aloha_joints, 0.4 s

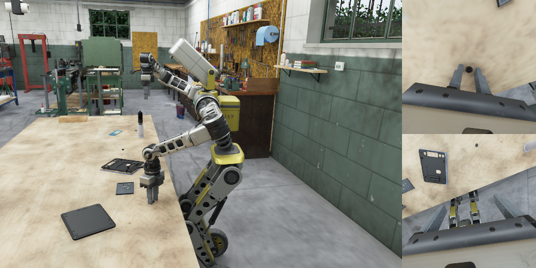R joints 110 37 -71 101 -66 115 -107, 377 -143 1118, 0 0 -100, 0 -100 0, 110. L joints 55 95 -83 114 81 -64 -9, 294 446 774, 0 0 -100, -50 -86 0, 27. Torso joints 352. Base. Camera 171 1607 1395, -6 -96 -28, -100 6 2
[0.967, 1.657, -1.442, 1.988, 1.414, -1.125, -0.155, 0.25, 1.916, 0.638, -1.247, 1.768, -1.157, 2.010, -1.871, 1.00, 0.352, 0.000, 0.000, 0.000]

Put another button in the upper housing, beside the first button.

[0.966, 1.657, -1.443, 1.989, 1.413, -1.125, -0.155, 0.15, 1.916, 0.638, -1.247, 1.768, -1.157, 2.010, -1.871, 1.00, 0.352, 0.000, 0.000, 0.000]
